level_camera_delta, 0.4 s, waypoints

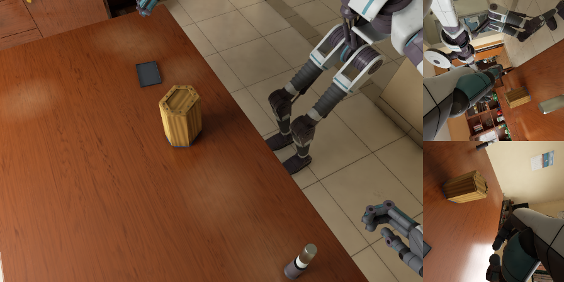R -261 673 1016, -63 76 -14, 22 0 -98, 1, tips 24 43 133, 27 74 135, 9 54 92. L 312 639 174, -89 37 27, -30 -3 -95, 0, tips 84 -117 99, 33 -101 130, 7 -105 137. Base. Camera 1008, 0 83 55, 100 -1 0

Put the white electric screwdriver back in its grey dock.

done
